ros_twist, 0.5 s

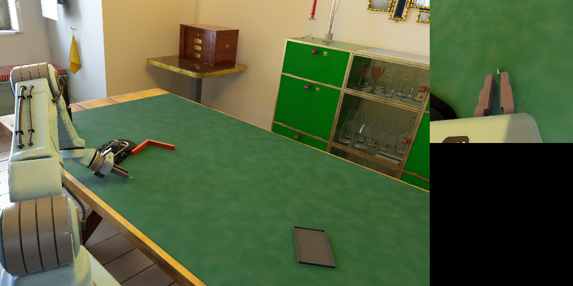R 479 398 23, 71 -47 -53, -54 -84 1, 12. Base. Camera -93 -495 640, 69 59 -42, 68 -73 8

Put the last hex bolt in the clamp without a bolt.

twist: {linear: {x: 0.022, y: -0.011, z: -0.014}, angular: {x: 0.00, y: 0.00, z: 0.04}}
gripper: {position: 0.012}
cmd_vel: {linear: {x: 0.000, y: 0.000}, angular: {z: 0.000}}
